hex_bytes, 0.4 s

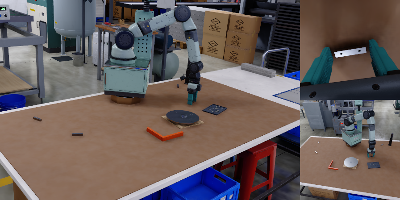R 315 724 1992, 0 100 0, 46 0 89, 64. Camera 739, 2 35 94, 100 -7 0

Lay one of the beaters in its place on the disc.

800800800800800800BD6
